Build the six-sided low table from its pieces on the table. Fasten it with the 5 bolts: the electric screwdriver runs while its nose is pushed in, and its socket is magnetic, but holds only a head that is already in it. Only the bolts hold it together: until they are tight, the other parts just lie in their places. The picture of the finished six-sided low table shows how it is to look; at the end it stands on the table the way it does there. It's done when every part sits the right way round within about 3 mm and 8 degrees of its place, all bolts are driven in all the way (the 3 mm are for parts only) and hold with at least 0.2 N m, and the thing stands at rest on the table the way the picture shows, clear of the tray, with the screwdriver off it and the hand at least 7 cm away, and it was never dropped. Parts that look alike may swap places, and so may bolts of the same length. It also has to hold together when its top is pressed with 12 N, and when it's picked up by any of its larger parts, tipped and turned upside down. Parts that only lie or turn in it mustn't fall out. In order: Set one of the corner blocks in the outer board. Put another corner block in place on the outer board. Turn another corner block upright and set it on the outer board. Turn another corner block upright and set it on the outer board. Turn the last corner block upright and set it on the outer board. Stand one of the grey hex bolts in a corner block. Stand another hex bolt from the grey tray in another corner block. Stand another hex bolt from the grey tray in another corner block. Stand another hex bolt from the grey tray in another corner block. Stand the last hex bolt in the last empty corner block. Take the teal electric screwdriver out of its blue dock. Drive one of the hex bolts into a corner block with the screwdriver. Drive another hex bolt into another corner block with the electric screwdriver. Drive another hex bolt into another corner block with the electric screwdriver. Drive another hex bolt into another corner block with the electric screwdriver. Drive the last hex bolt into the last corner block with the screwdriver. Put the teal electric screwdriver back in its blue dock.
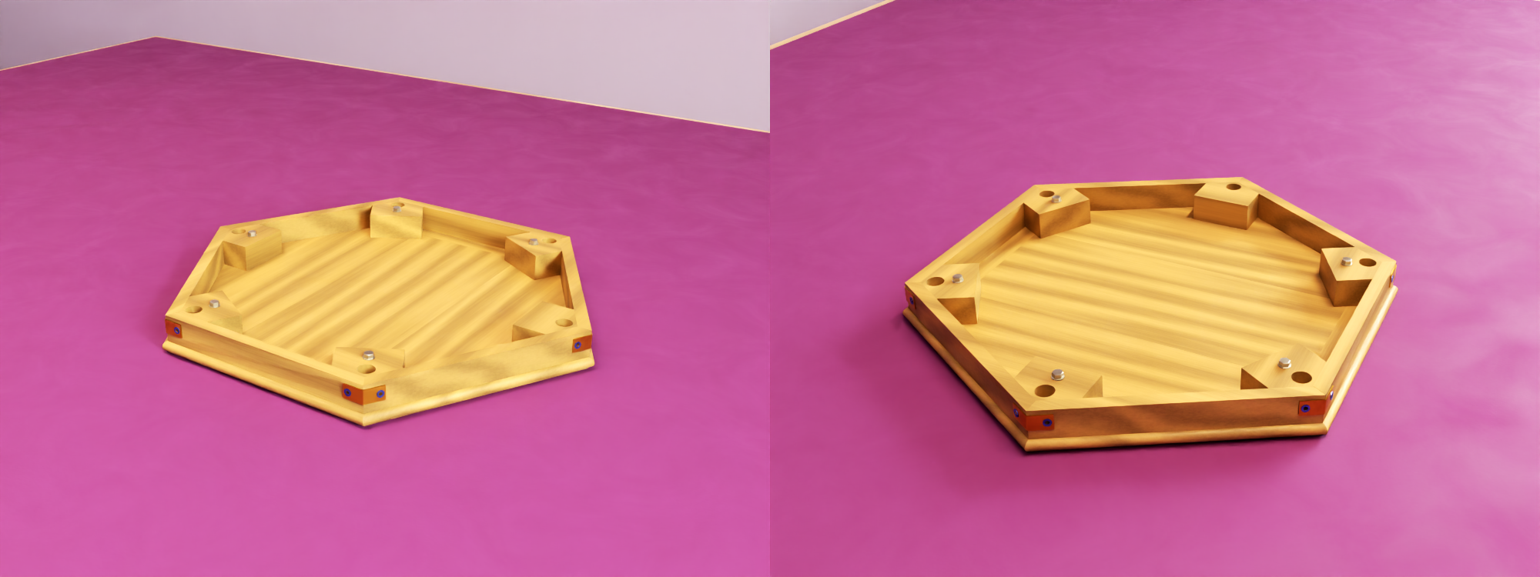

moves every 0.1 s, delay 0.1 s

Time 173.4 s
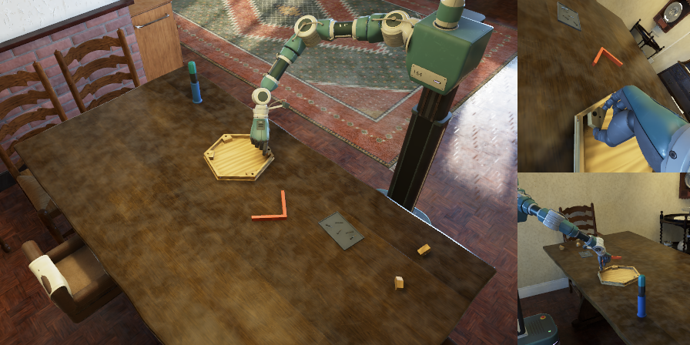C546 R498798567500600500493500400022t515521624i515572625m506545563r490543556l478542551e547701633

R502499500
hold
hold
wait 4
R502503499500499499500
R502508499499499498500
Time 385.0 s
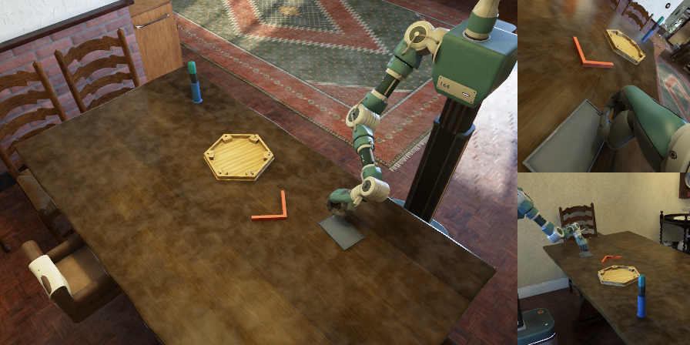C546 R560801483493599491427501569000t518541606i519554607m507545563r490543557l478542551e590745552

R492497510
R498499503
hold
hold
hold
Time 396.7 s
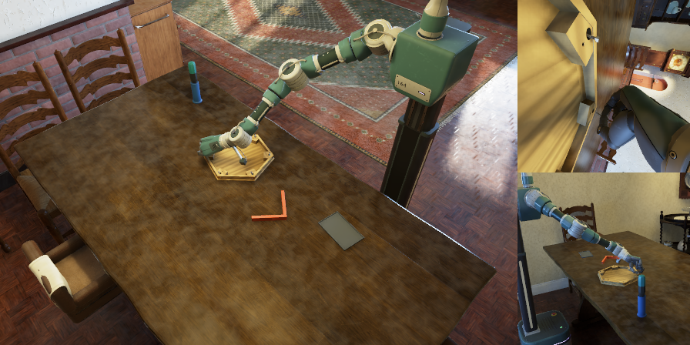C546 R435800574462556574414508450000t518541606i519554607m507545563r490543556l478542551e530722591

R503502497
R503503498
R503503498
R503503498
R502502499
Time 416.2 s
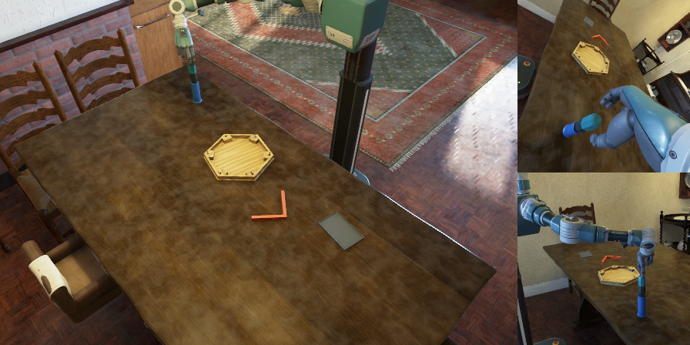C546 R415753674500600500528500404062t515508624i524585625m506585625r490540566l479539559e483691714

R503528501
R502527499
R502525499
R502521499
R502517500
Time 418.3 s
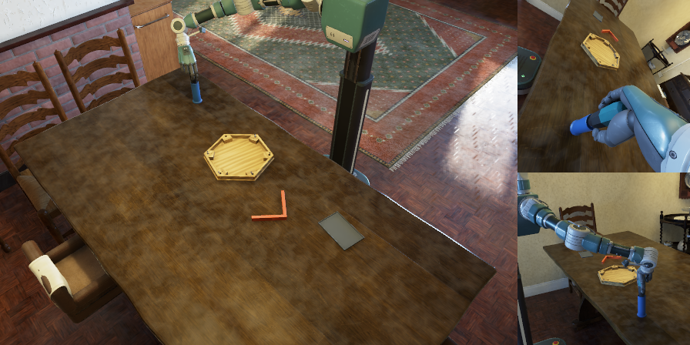C546 R415773675500600501530501405036t515520625i524571626m506571625r490540566l479539559e481700708

Rt500505500i500494500m500495500
Rt500505500i500499500m500501500
R502499500t500505499i500497499m500498499
Rt501517496i499492498m500492497r500500497l500500498
Rt502527491i498485495m499485494
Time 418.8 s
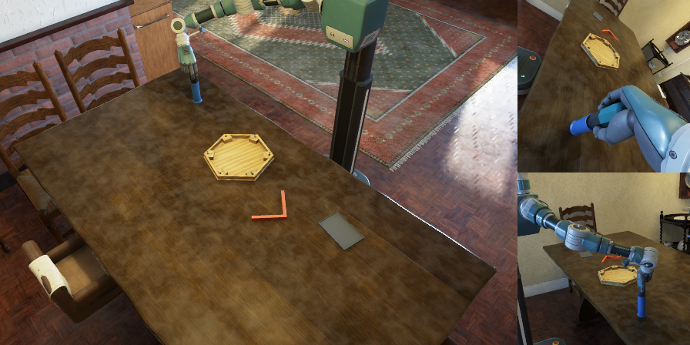C546 R415773675500600501530501405030t515524624i524568626m506569625r490540566l479539559e481700708

Rt503530489i498483495m499484494r500500497l501500497
Rt503530489i498483495m499484494r500500497
Rm500484494r500500497l501501497
Ri497483495r500500497
Rr500500497l500500498
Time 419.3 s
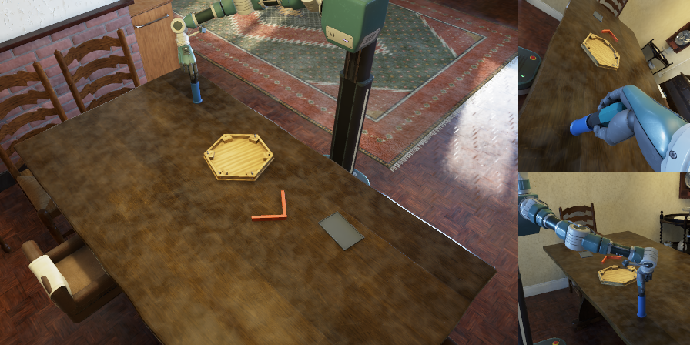C546 R415773675500600501530501405027t515526624i525567625m506568625r491540561l479540555e481700708

Rr500500497l500500498
R502498500l500500498
R502490500r499501498l500501498e499494501
R502479499
R502466499l500501499
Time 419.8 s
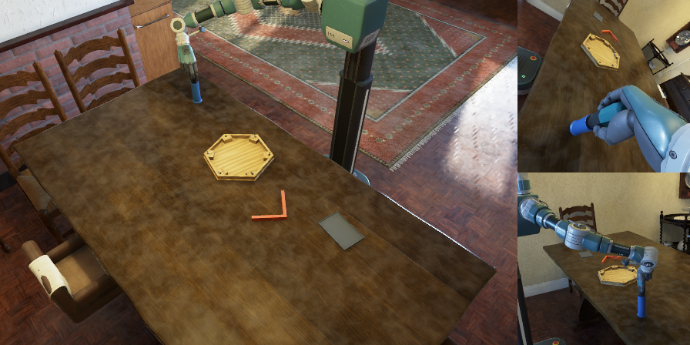C546 R415769675500600501530501405027t516525624i524567625m506567625r490541558l479540552e481697710

R503458499r500501499l500501499
R503455500
R502456500r500501499l500501499
R502458500r500501499
R502460499r500502499
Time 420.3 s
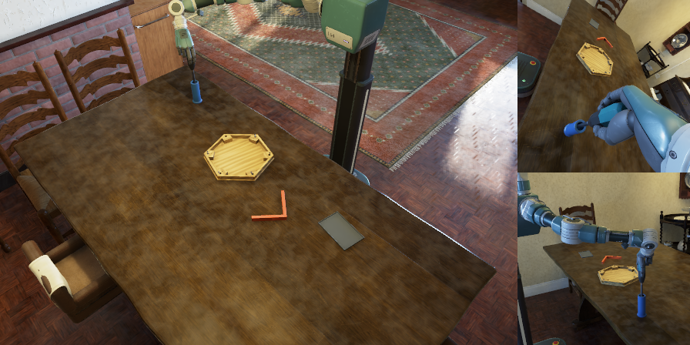C546 R415748674500600501530501405027t516525624i524567625m506567625r490542556l478542551e483690715

R503466500
R502473500t501530490
R502483500
Rt501530489
hold
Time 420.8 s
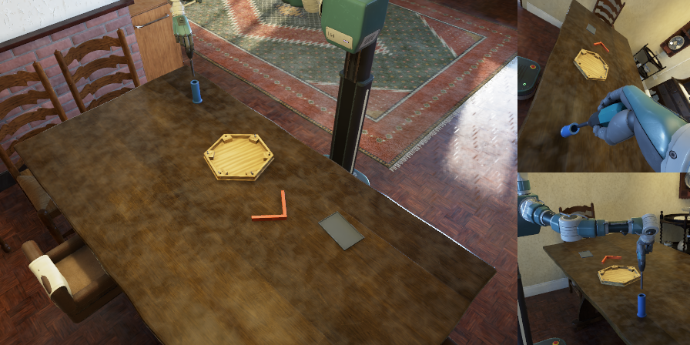C546 R415737674500600501530501405027t516525624i524567625m506567625r490543556l478542551e483687716

hold
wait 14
Rt501530489
hold
hold
hold
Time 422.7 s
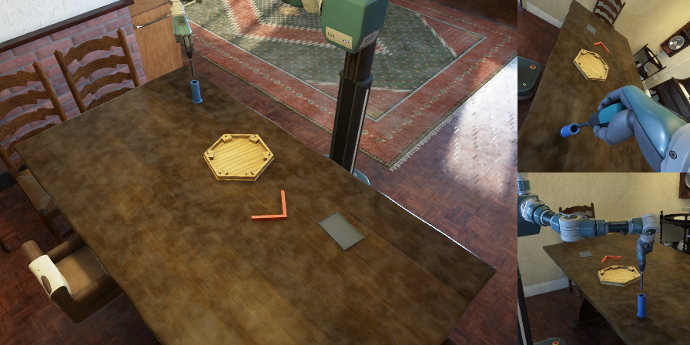C546 R415737674500600501530501405027t515525624i524566625m506567625r490543556l478542551e483687716

hold
hold
hold
hold
hold
hold
hold
Rt502530489
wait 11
R503493496
R503486489
R504487475500501501500e496497494
R506495460501503502500
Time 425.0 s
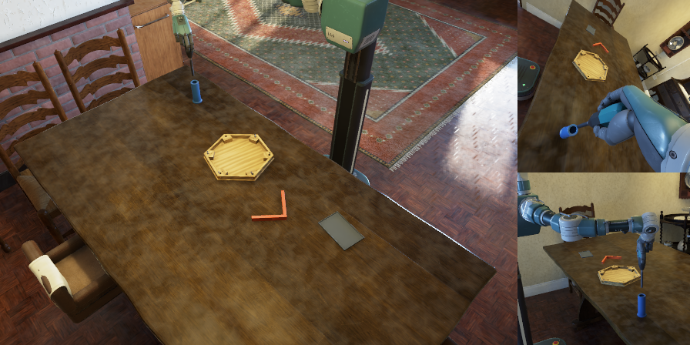C546 R415734671500600501530501405027t515525624i524566625m506567625r490543556l478542551e483686715

R507502450501504502500
R506505447501503502500
R507505447501503502500
R509504447500503502500
R512504448500503502500
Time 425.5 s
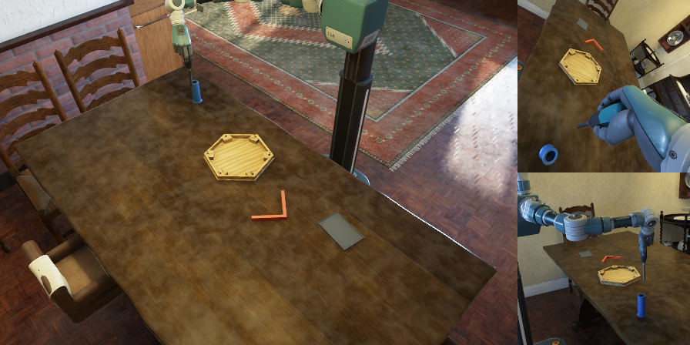C546 R418736645497600503524504403027t515525624i524566625m506567625r490543556l478542551e479689708

R515504449501503502500
R519503450501504503500
R522502451501504503500e494502484
R525501452501504502500
R527500453501504502500
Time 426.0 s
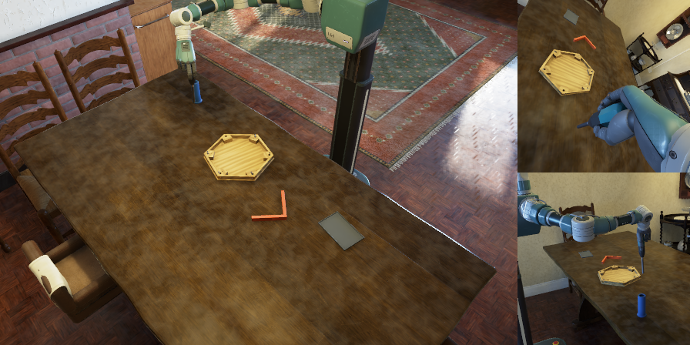C546 R426739618493600505518507402027t515525624i524566625m506567625r490543556l478542551e475691699

R528501453501503502500
R527500452501503502500
R527500451501504502500e492502471
R528500452501504502500
R528500453501503503500
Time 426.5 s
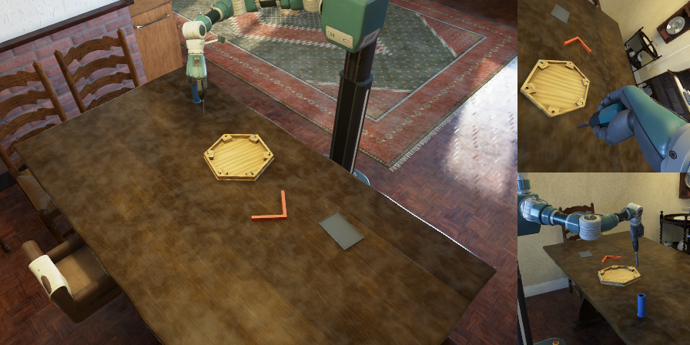C546 R439740593491599509510510401027t515525624i524566625m506567625r490543556l478542551e471693685

R528500454501503503500
R530501454501504502500
R532504456501504502500
R535507458501504502500i497483494e501502463
R537509461501503502500
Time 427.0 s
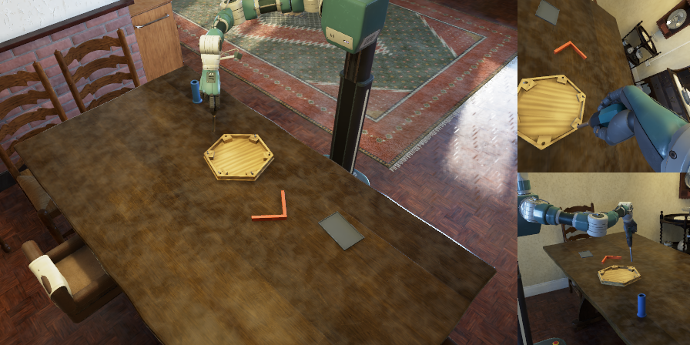C546 R454742568488599512504512401027t515525624i524566625m506567625r490543556l478542551e470695666

R539511464501503502500
R541515468501503502500
R541515470501503502500
R542516471501503501500
R541518472501503501500e512508465
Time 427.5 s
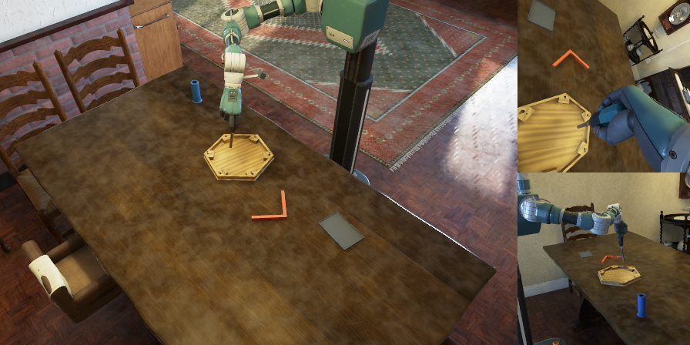C546 R474750550486598515497515401027t515525624i523566625m506567625r490543556l478542551e474700648

R538521474501503502500
R528522481
R516523490
R505517497500500500500
hold
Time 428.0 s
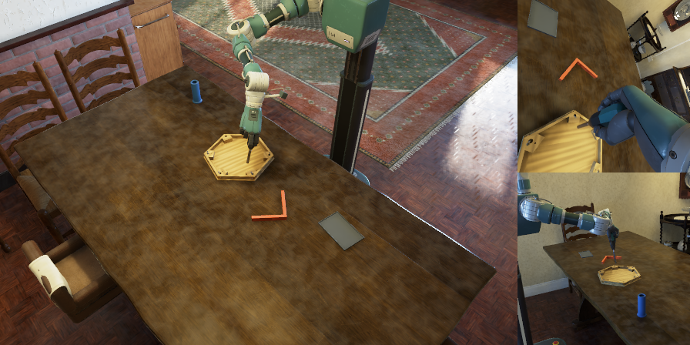C546 R487762540485597517494516401027t515525624i523566625m506567625r490543556l478542551e479705637

R502500500
hold
hold
hold
hold
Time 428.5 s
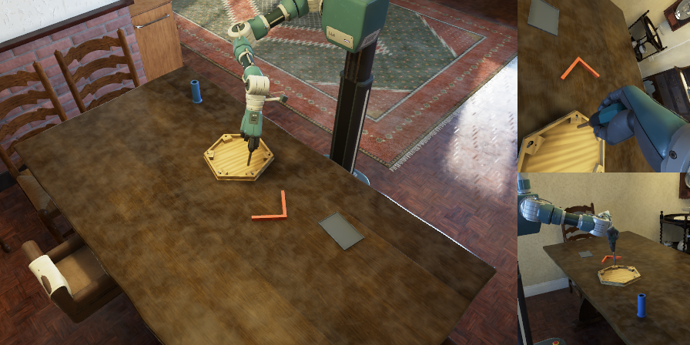C546 R487763540485597517494516401027t515525624i523566625m506567625r490543556l478542551e479705637

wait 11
R503499497
R506500492
R509500489
R509500489
R507499491
R506499493
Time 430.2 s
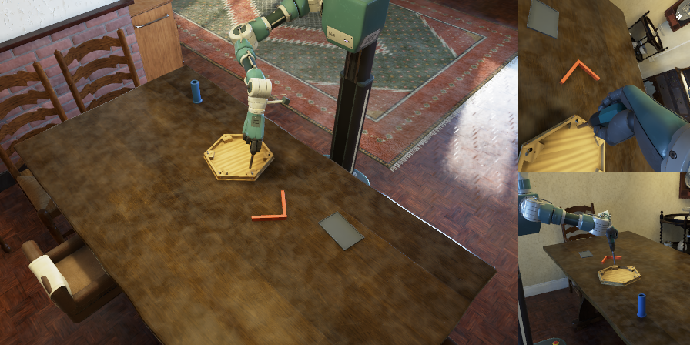C546 R490764536485597517494516401027t515525624i523566625m506567625r490543556l478542551e482706632

R505499495
hold
hold
hold
hold
hold
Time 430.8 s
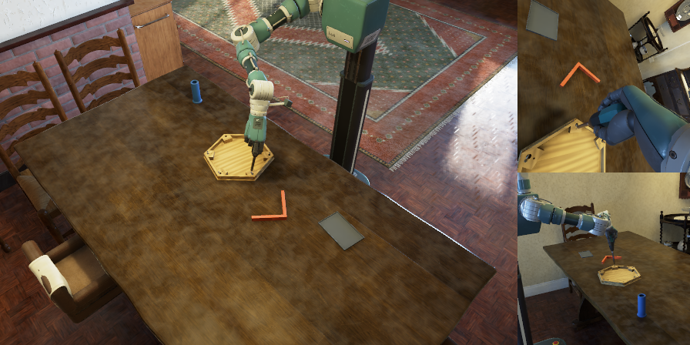C546 R491764534485597517494516401027t515525624i523566625m506567625r490543556l478542551e482706631

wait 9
R501499500
R501501500
R502502499
R502502499
R501501499
R501501500
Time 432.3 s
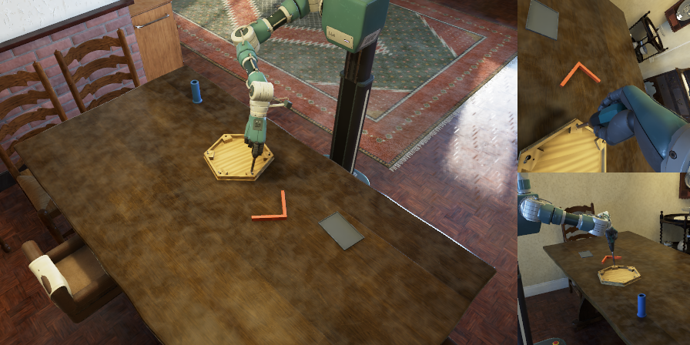C546 R491765534485597517494516401027t515525624i523566625m506567625r490543556l478542551e483707631

R501500500
R501500500
R501500500
R501501500
hold
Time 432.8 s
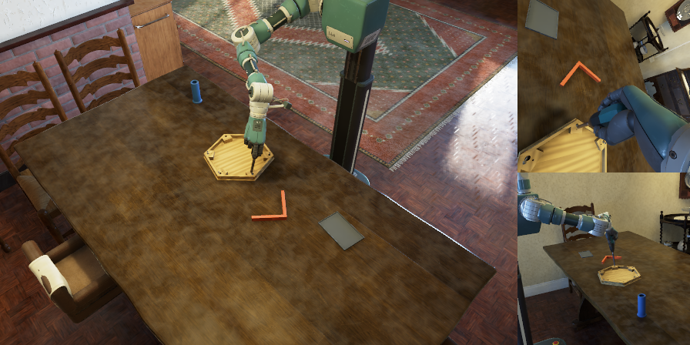C546 R491766534485597517494516401027t515525624i523566625m506567625r490543556l478542551e483707631

R501500500
R501498500
hold
hold
R502499500
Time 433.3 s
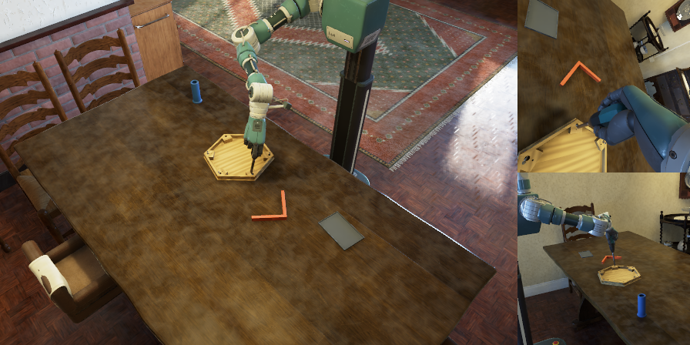C546 R491766534485597517494516401027t515525624i523566625m506567625r490543556l478542551e483707631

hold
hold
Rt501530489
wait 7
R501498501
R496497507496500496500
R490496515490500492500
R485497522486500489500
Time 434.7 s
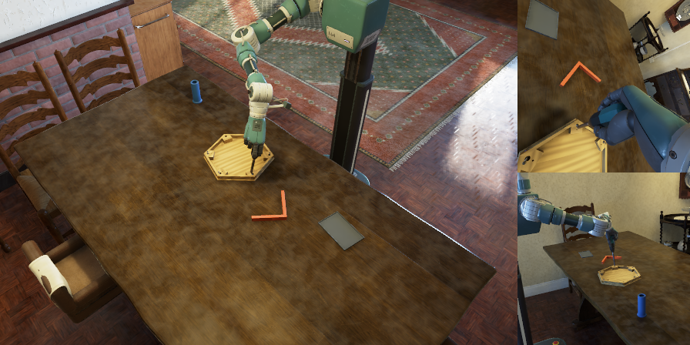C546 R489766535488598513495512401027t515525624i523566625m506567625r490543556l478542551e481709637

R484498522486500489500
R488499515490505491500i498484495
R495499507495511495500
R500500502498515497500
R501499501500517498500t502530489
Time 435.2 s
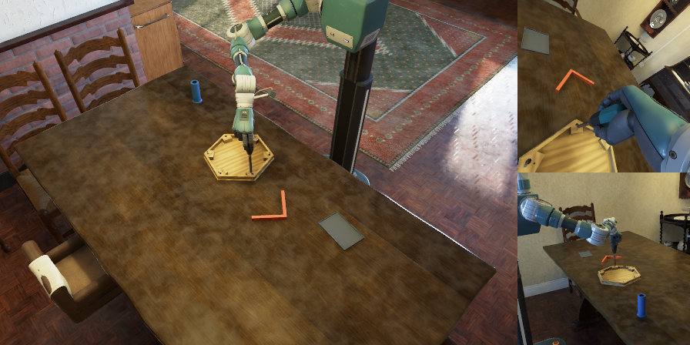C546 R484766543503600495488495401027t515525624i524566625m506567625r490543556l478542551e478713651

R501499501500518498500
R501499501500518499500
R500499501500518499500
R501499500501518498500e504504494
R501499500501518498500
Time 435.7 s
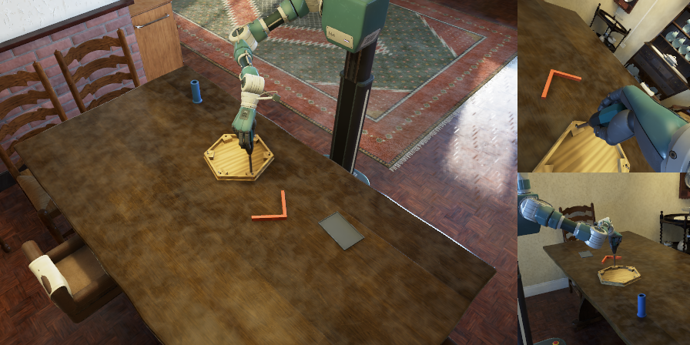C546 R483766543505600493454496411027t515525624i524566625m506567625r490543556l478542551e480718650

R501499500501518499500
R501499501500518499500
R502499501500517498500
R501499501501517498500
R500499500501518499500
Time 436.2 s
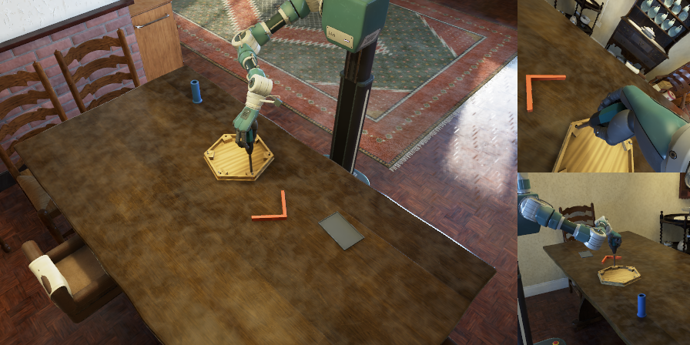C546 R483766543506599492428499431027t515525624i524566625m506567625r490543556l478542551e483721646

R501499500501518499500e505503488
R501499501501518498500
R500499501500518498500
R501499500500518498500
R501499501501517498500
